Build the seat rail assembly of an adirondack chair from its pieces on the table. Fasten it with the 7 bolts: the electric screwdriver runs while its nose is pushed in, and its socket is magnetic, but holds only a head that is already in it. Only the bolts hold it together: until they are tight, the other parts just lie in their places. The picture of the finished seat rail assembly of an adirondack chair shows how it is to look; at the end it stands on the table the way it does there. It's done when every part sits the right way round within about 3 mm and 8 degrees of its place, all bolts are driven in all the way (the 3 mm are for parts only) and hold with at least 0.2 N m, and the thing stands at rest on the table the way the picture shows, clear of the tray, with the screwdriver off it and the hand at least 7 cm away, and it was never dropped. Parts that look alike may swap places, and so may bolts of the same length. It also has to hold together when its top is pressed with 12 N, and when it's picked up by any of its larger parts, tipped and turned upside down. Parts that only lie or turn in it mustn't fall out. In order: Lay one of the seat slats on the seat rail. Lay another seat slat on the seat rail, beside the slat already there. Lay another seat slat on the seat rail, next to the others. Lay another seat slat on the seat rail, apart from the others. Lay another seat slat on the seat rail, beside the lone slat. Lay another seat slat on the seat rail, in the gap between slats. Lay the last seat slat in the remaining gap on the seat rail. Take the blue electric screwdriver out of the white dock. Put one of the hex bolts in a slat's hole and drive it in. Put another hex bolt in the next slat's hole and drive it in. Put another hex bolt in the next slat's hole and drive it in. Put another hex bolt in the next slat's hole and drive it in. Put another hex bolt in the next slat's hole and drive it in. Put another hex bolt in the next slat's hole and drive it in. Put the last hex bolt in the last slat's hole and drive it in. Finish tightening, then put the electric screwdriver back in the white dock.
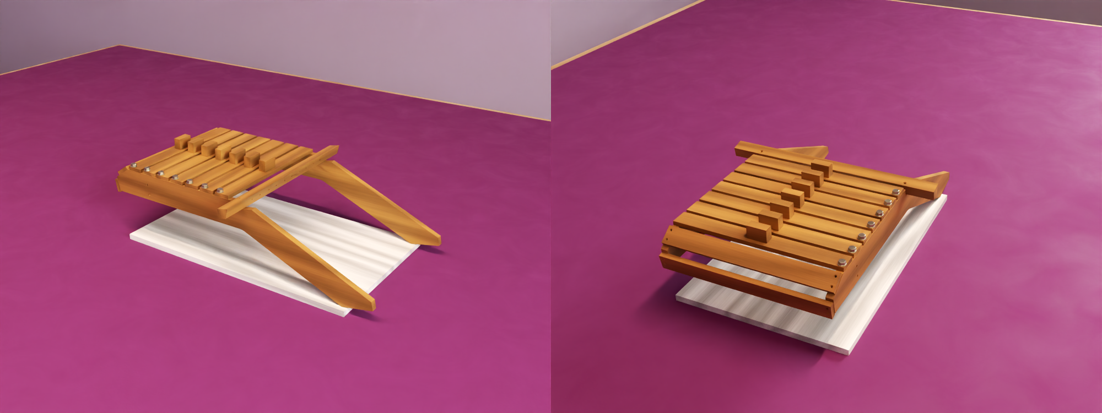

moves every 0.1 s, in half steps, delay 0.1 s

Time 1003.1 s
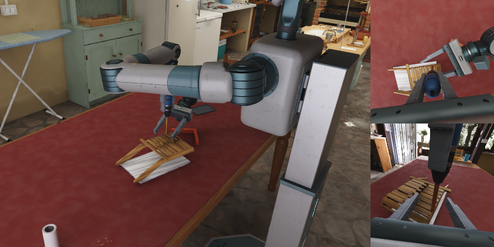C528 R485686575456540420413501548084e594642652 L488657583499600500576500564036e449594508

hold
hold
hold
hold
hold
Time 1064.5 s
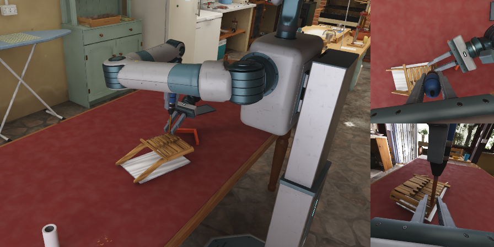C528 R490685583456541420412501548027e601640654 L492655585499600501577500564036e450592511

hold
hold
hold
hold
hold
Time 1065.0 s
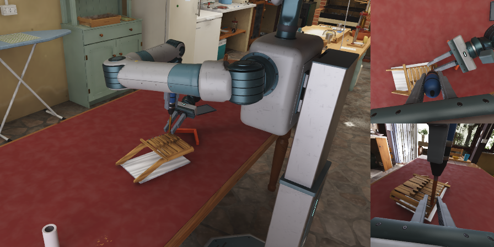C528 R490685583456541420412501548027e601640654 L492655585499600501577500564036e450592511

hold
hold
hold
hold
hold
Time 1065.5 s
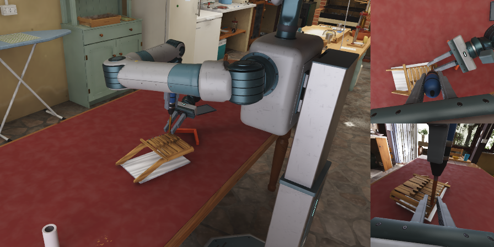C528 R490685583456541420412501548027e601640654 L492655585499600501577500564036e450592511

hold
hold
hold
hold
hold
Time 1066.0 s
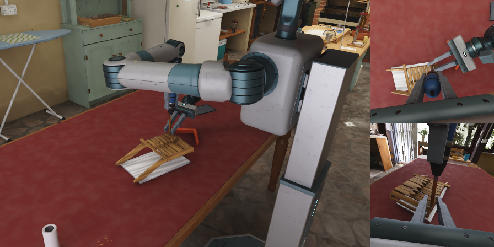C528 R490685583456541420412501548027e601640654 L492655585499600501577500564036e450592511

hold
hold
hold
hold
hold
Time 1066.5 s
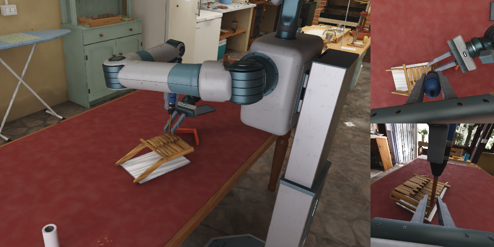C528 R490685583456541420412501548027e601640654 L492655585499600501577500564036e450592511

hold
hold
hold
hold
hold
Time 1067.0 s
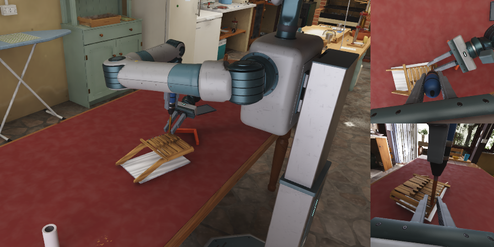C528 R490685583456541420412501548027e601640654 L492655585499600501577500564036e450592511

R501500498 L501500498
R499502497 L500502500
R499506497
R499506497 L498504499
R499506497 L499504497
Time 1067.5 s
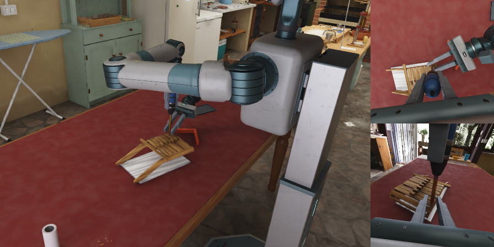C528 R490685583456541420412501548027e601640654 L492655586499600501577500564036e450592512

L500506496
L502506496
hold
L501506498
L500508500
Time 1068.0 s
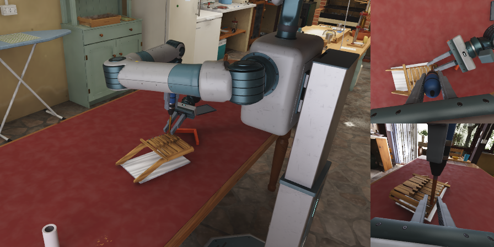C528 R490685583456540420412501548027e601641654 L492656585499600501577500564036e450592511

hold
R503506497 L501508498
hold
hold
R501508498
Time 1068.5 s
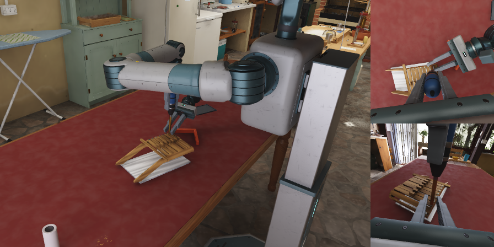C528 R490685582456540420412501548027e601641653 L492656586499600501577500564036e450593512

hold
R501510498 L499506497
hold
hold
hold
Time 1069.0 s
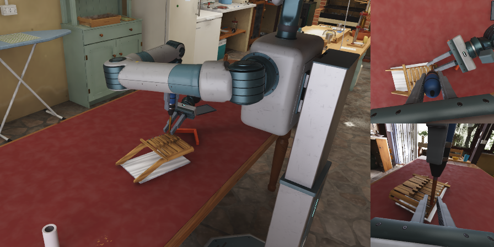C528 R490685582456540419412501548027e601641653 L492656586499600501577500564036e450593512

hold
L499506497
hold
L499508497
hold
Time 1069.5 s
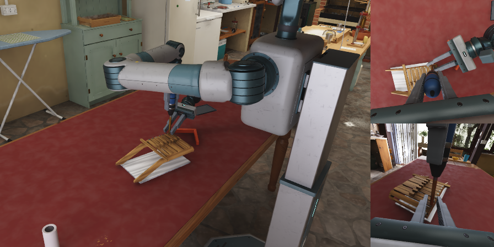C528 R490685582456540419412501548027e601641653 L492656586499600501577500564036e450593511

hold
hold
hold
L501506498
L501508498
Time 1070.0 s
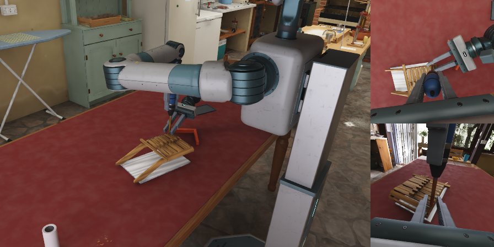C528 R490685582456540419412501548027e601641653 L492657586499600501577500564036e450593511

hold
hold
hold
hold
hold
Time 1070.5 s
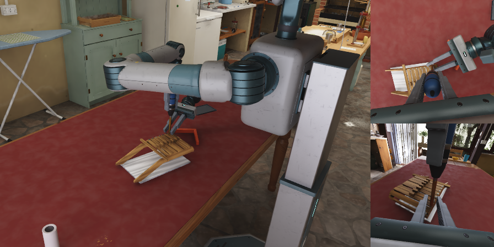C528 R490685582456540419412501548027e601641653 L492657586499600501577500564036e450593512

hold
hold
hold
L499508497
hold
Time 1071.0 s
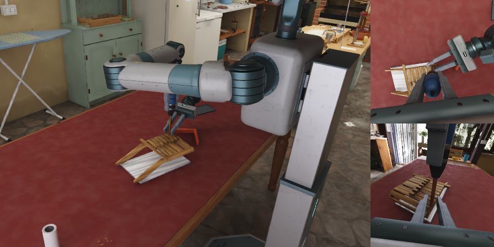C528 R490685582456540419412501548027e601641653 L492657586499600501577500564036e450593512

hold
L501508498500500500500
hold
hold
hold
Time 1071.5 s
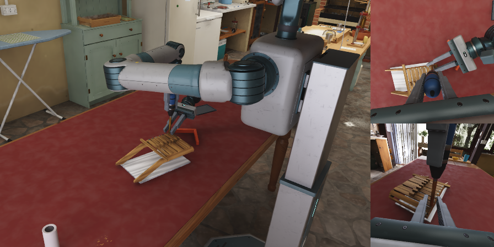C528 R490685582456540419412501548027e601641653 L492657586499600501576500565036e450593512

hold
hold
hold
hold
hold
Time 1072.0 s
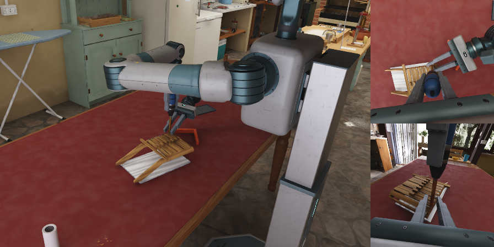C528 R490685582456540419412501548027e601641653 L492657586499600501576500565036e450593512

hold
hold
hold
hold
hold
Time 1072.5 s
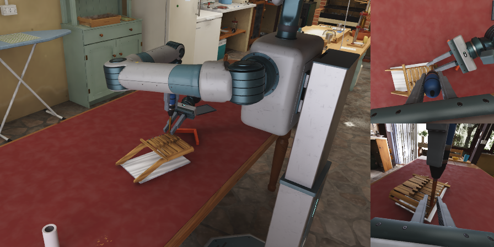C528 R490685582456540419412501548027e601641653 L492657586499600501576500565036e450593512

hold
hold
hold
hold
hold
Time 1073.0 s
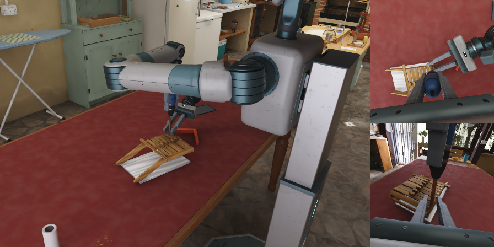C528 R490685582456540419412501548027e601641653 L492657586499600501576500565036e450593512

hold
hold
hold
hold
hold
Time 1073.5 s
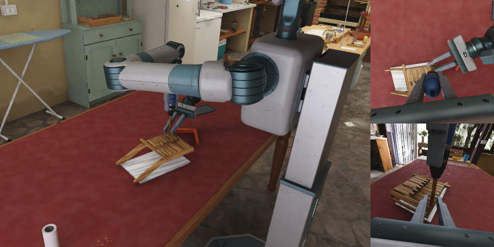C528 R490685582456540419412501548027e601641653 L492657586499600501576500565036e450593512

hold
hold
hold
hold
hold
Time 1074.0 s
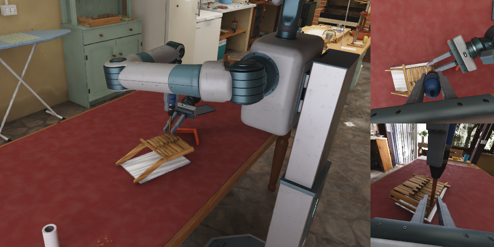C528 R490685582456540419412501548027e601641653 L492657586499600501576500565036e450593512

hold
hold
hold
hold
hold
